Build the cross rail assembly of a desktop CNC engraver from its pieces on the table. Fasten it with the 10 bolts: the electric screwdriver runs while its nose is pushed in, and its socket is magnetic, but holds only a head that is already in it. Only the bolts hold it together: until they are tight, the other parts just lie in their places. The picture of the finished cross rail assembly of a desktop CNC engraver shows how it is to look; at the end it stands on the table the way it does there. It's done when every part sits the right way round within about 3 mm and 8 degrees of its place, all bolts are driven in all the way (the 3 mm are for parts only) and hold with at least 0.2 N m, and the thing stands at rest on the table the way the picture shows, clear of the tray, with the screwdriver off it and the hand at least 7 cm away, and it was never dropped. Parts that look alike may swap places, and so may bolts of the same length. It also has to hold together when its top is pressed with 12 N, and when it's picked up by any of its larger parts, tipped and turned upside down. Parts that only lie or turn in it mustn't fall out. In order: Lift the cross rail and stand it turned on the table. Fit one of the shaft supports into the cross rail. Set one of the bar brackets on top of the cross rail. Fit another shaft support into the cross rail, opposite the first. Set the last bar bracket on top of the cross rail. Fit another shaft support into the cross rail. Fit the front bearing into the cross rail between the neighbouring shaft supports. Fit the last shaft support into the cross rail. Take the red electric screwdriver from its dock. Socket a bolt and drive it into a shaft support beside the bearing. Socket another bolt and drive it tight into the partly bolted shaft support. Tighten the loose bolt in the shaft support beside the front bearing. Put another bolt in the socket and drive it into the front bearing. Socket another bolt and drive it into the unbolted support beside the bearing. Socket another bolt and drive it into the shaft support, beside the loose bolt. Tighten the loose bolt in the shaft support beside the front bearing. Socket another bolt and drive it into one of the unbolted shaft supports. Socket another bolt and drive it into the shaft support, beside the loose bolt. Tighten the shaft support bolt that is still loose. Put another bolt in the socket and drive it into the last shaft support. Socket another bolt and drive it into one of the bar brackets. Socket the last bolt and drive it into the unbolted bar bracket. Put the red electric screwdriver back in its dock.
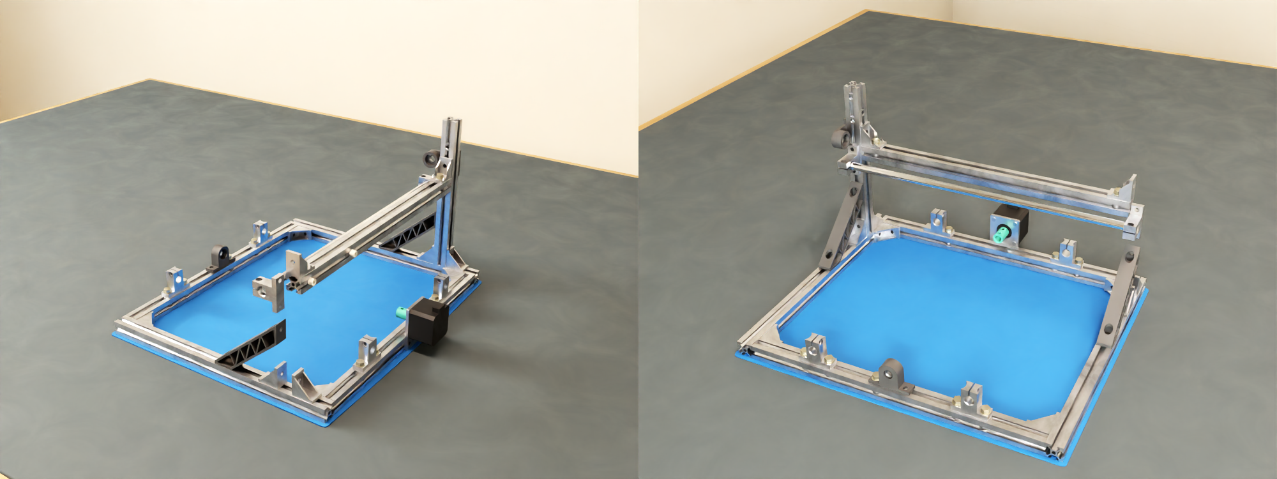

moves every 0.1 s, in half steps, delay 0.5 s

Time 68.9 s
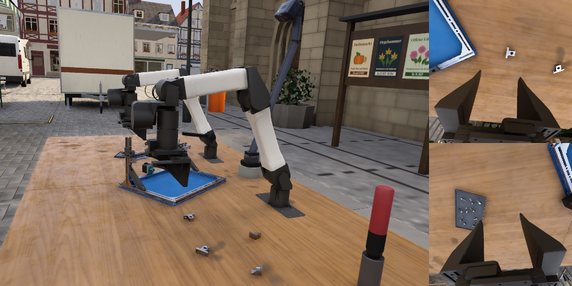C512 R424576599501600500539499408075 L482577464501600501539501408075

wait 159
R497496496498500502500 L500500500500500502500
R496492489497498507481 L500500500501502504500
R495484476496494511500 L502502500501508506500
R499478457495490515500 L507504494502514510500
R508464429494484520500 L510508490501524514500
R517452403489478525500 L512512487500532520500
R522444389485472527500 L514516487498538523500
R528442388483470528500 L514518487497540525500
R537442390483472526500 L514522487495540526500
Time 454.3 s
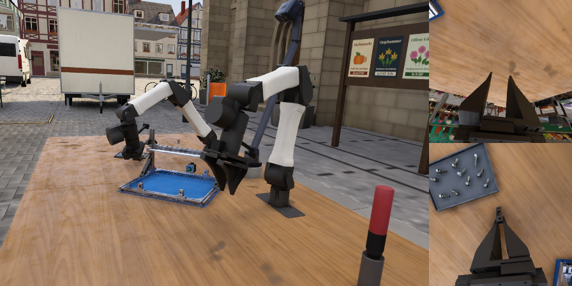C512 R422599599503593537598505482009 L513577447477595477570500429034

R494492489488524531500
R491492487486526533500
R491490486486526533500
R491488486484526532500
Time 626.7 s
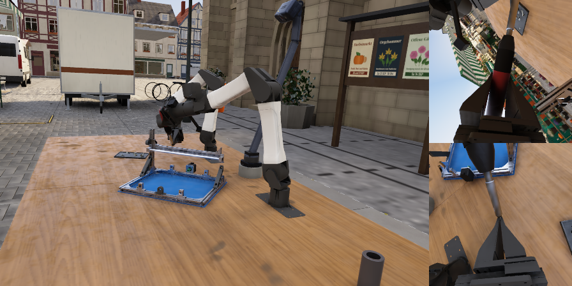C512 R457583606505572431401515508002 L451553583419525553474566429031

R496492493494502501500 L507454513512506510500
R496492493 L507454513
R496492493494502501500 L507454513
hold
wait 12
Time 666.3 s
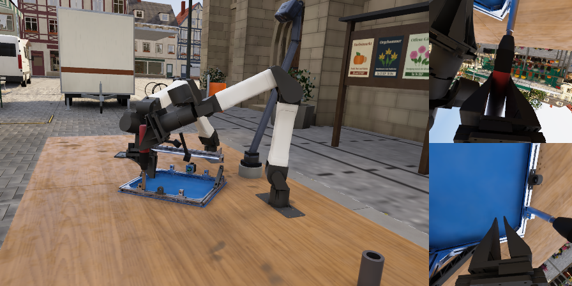C512 R452592517501593462484463409013 L445564500410544505495503400031

hold
hold
hold
L595662495
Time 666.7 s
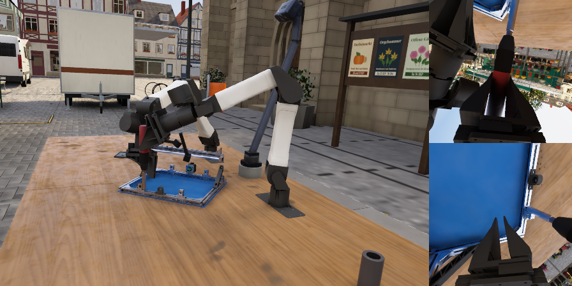C512 R452592517501593462484463409013 L445564500410544505495503400031

hold
L596660493
hold
L599664496498500431500
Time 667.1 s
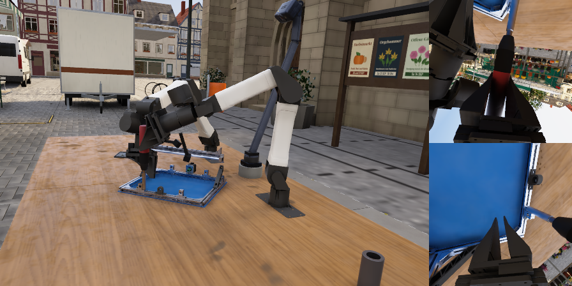C512 R452592517501593462484463409013 L445564500410544505495503400031

L601666496498500429500
L601666496
L601666496
hold
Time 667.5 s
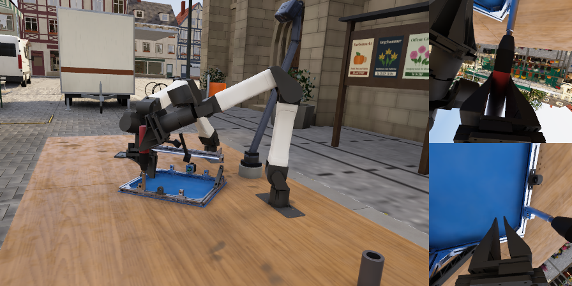C512 R452592517501593462484463409013 L445565500410544505495503400031

L601664496
L589648498497500437500
L576626501498500447500
L559604498497500456500
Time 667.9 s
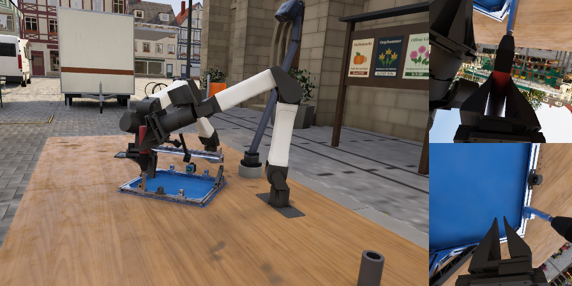C512 R452592517501593462484463409013 L445565500411544505496503400031

L543584499499500465500
L533562500499500474500
L521538502499500484500
L510516500500500492500
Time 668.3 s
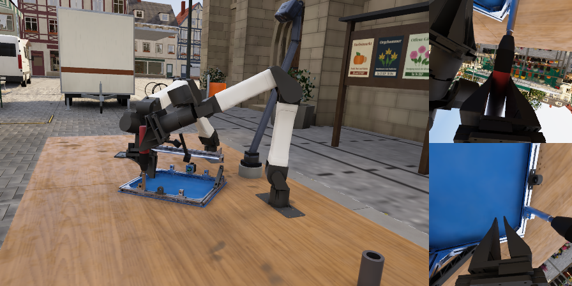C512 R452592517501593462484463409013 L445565500410544505496503400031

L500496498500500500500
L496492501500500502500
hold
L496494499
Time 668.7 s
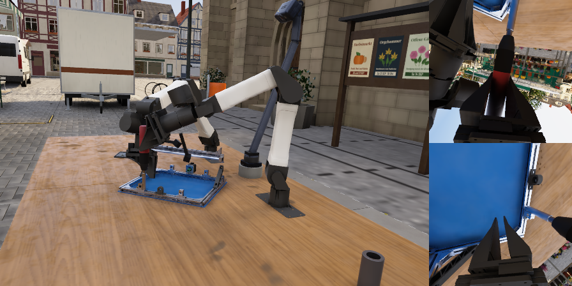C512 R452592517501593462484463409013 L445564501410543505496503400031

hold
hold
hold
hold
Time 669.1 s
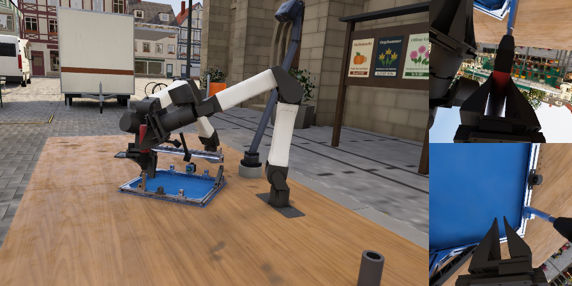C512 R452592517501593462484463409013 L445563501410542505496504400031

L496494501
L492480502499500506500
L484462501500500512500
L480444500500500518500
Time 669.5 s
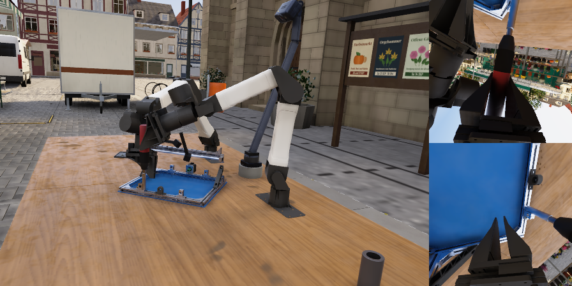C512 R452592517501593462484463409013 L445563500410542505496504400031

L478426502500500522500
L478420502
L478416502
L480412502
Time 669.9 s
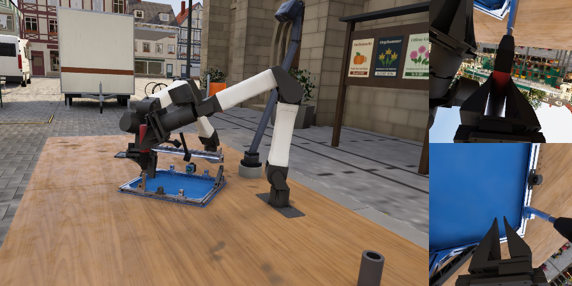C512 R452592517501593462484463409013 L445563500410542505496504400031

L484410501501500524500
L488408500
L488400500
L486394501
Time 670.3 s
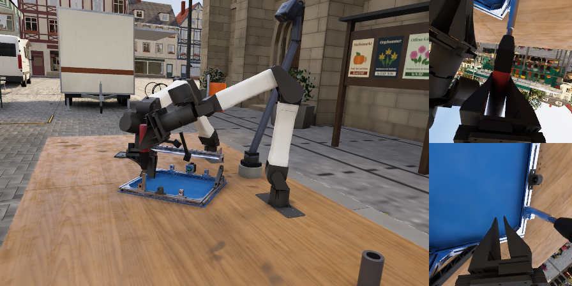C512 R452592517501593462484463409013 L444562501410542505496504400031

L482392502
L482400502
L482408500
L482414502
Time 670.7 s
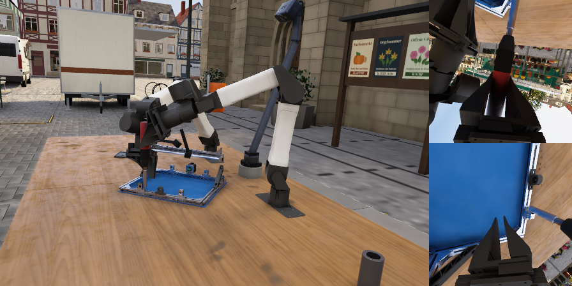C512 R452592517501593462484463409013 L445559500410543505496504400031

L482418502
hold
hold
hold
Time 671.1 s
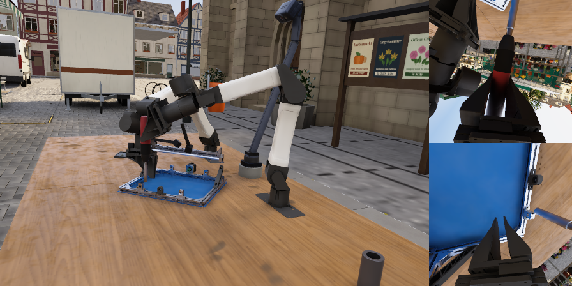C512 R452592517501593462484463409013 L445555500410543505496504400031

hold
hold
hold
hold
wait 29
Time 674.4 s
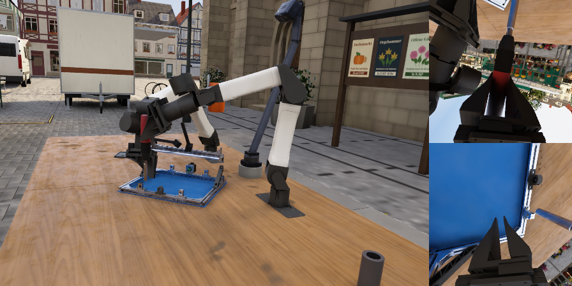C512 R452592517501593462484463409013 L445555500410543505496504400031

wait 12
R498502498500500500500 L482426500
R493502495 L482434500501500524500
R488502490496502499500 L482438502
R478498482487502497500
R468492472478502494500
R455484460470502492500 L484440499500500522500
R448476453462502491500
R441468451458500492500
R436462454456498493500 L480434504501500524500
R435458460454496493500 L476418511500504531500
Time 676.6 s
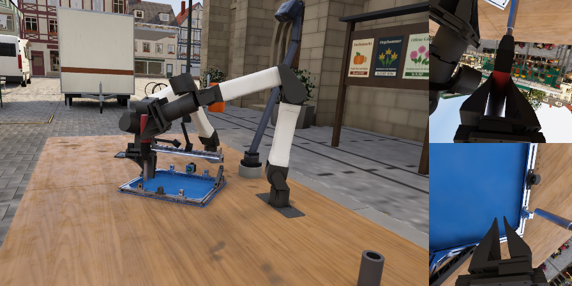C512 R450592516501591459483460410013 L445554500410543505496504400031

R432456469454494495500 L464408515501506535500
R430458477454494497500 L441408522503506536500
R429460484455492499500 L428422519507504535500
R434470497458488502500 L438450506506500531500
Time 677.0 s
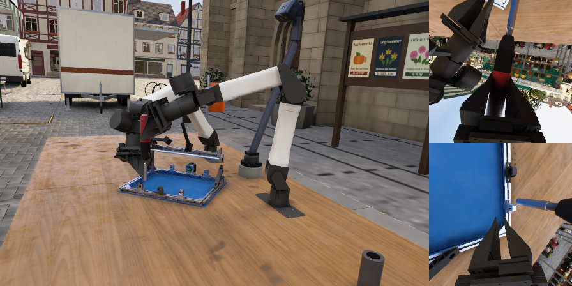C512 R442587509505580440481442421013 L445555500410543505496504400031

R448484506458482504500 L461472498505500525500
R469506510463478508500 L479470498503500526500
R495522503467476509500 L487466498
R525532493472472512500 L487464498
